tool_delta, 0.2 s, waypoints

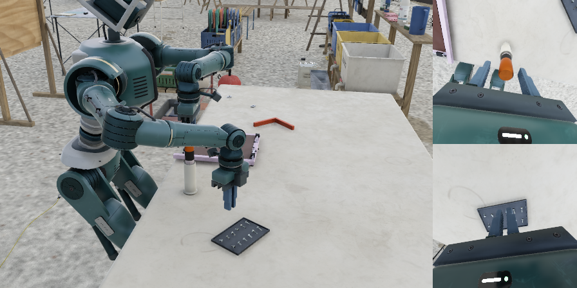R 43 660 1058, 0 100 0, 64 0 77, 9. L -80 540 1263, 1 100 0, -17 0 -99, 60. Base. Camera 738, 0 41 91, 100 -1 0

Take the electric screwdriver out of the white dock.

R500500500500500500501 L501500529500499500482 B500500500
